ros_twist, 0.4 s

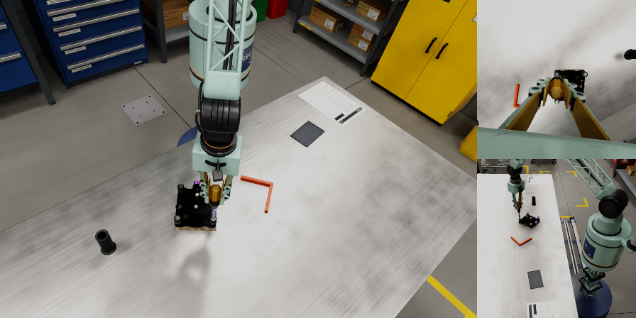R 420 -690 201, 0 1 -100, -91 -41 0, 32. Base. Camera 683 -1148 1011, -26 59 -76, 86 51 9

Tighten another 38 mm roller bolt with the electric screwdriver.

twist: {linear: {x: 0.001, y: 0.000, z: -0.003}, angular: {x: 0.00, y: 0.00, z: 0.00}}
gripper: {position: 0.000}
cmd_vel: {linear: {x: 0.000, y: 0.000}, angular: {z: 0.000}}
